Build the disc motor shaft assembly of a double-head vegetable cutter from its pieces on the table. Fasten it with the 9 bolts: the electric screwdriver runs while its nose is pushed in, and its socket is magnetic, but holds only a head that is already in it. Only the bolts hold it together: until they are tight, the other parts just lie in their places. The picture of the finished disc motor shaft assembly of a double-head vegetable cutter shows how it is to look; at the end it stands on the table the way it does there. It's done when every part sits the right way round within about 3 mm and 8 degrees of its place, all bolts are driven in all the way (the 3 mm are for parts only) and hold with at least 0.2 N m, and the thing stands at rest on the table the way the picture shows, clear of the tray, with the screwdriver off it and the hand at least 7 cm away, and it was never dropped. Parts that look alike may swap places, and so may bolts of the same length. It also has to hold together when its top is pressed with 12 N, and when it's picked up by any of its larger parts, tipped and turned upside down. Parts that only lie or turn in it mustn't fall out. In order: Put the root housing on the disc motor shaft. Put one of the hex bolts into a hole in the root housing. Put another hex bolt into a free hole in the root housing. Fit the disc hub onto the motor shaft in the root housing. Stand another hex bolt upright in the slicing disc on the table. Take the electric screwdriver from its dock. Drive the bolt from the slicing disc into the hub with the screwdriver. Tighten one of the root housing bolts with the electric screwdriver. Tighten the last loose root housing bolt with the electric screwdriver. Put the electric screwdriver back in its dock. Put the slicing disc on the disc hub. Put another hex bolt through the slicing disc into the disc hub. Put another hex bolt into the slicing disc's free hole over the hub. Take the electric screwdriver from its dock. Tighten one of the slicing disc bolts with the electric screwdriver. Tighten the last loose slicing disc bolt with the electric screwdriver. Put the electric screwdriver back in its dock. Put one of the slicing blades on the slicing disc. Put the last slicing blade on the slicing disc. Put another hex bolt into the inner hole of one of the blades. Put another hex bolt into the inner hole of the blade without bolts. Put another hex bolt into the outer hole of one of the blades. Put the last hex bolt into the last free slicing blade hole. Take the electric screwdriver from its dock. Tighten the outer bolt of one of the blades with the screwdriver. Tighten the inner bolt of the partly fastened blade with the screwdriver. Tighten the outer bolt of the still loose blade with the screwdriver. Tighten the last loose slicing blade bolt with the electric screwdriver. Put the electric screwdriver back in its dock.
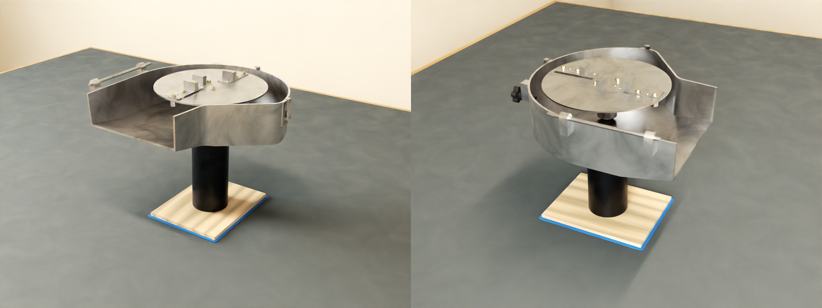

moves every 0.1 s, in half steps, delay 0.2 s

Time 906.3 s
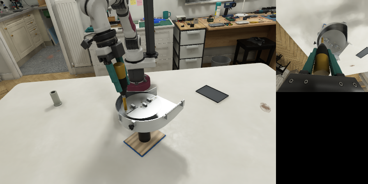C534 R478582378522597488550499587036

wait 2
R500496500
R500488502
R502482504
R509482507
R518488512
R522496514
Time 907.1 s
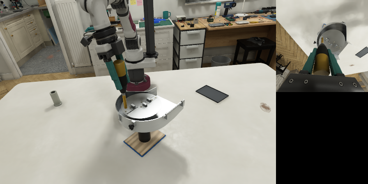C534 R479580378522597488549499587036

R519502512500500500500
R511500507
hold
R500498500
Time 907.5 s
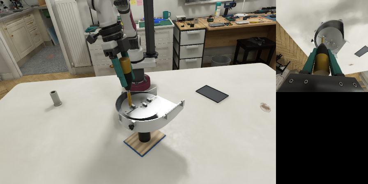C534 R483579381521597488550500587036

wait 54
R500500502
R496504504
R493508509
R495510507
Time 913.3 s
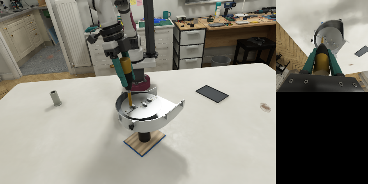C534 R483580381521597488550500587036

R498510502
R500506502
R500504502
R500502500
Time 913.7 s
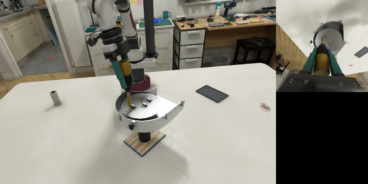C534 R482582382522597488550499587036

R500502498
R498502496
hold
R498502496
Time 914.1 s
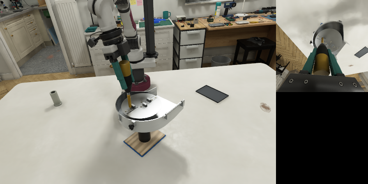C534 R482583382522597489550499587036

R498502496
hold
R498504496
hold
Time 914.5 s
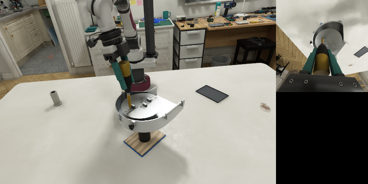C534 R482583382522597490550498587036

hold
hold
hold
hold
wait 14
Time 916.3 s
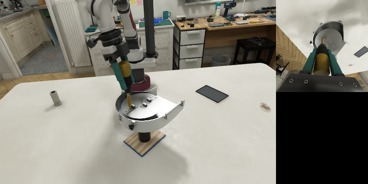C534 R482583382522597490550498587036

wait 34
R498504496
R498506496
hold
hold
hold
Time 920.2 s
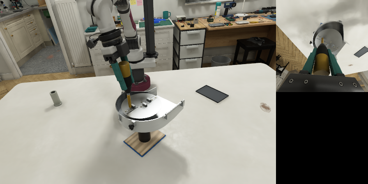C534 R482583382523597490550498587036

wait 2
R498502496
R498498496
R498496496
R500500498
R500504500
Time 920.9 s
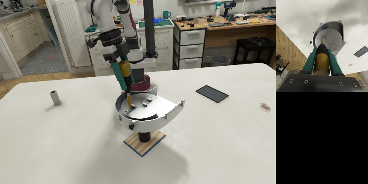C534 R482583382523597490550498587036

hold
hold
hold
hold
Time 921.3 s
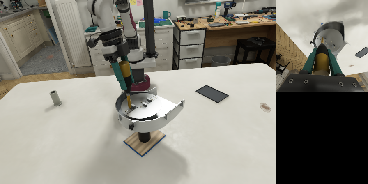C534 R482583382522597488550500587036

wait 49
R500502500
hold
R500504500
hold
R500504500
hold
R498506498
hold
hold
R500506500
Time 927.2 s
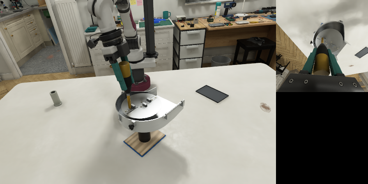C534 R482583382522597488550499587036

R500508500
hold
R500508500
hold
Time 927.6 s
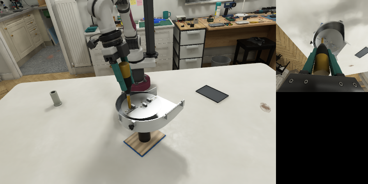C534 R482584382522597488550499587036

R500508500
hold
hold
hold
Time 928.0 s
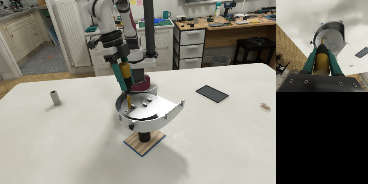C534 R482584382522597488550500587036

hold
hold
hold
hold
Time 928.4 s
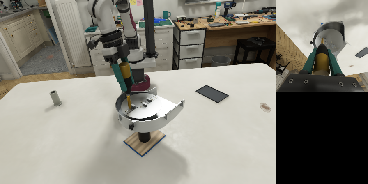C534 R482584382522597488550500587036

hold
hold
hold
R500508500
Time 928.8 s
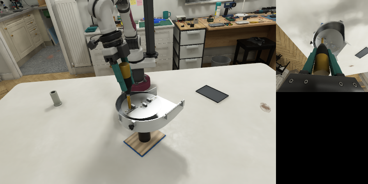C534 R482584382522597488550500587036

R500510500
R500510500
hold
hold
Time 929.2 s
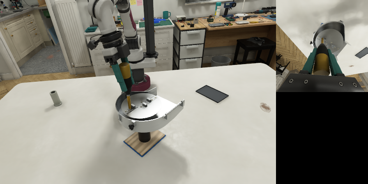C534 R482584382522597488550500587036

hold
hold
hold
hold
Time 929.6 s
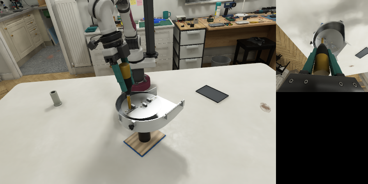C534 R482585382522597488550500587036

hold
hold
R500508500
hold
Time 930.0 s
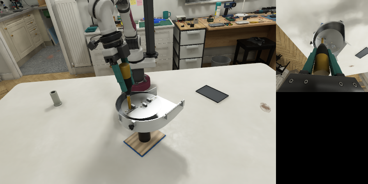C534 R482585382522597488550500587036

hold
R500508500
hold
hold
